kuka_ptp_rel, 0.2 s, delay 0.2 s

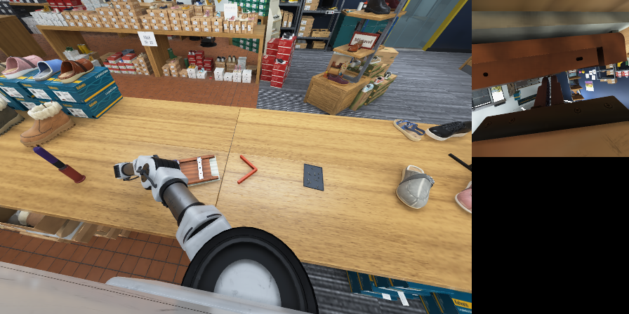R joints -46 81 -136 38 -107 104 135, 703 411 46, 61 -69 -38, 74 67 -2, 5. Torso joints 675. Base. Head 9 50. Camera 246 12 702, 64 10 -77, 16 -99 0

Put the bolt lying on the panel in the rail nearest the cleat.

PTP_REL {A1 -0.10, A2 -0.09, A3 -0.04, A4 -0.28, A5 -0.04, A6 -0.01, A7 -0.13}
GRIP(19.6)
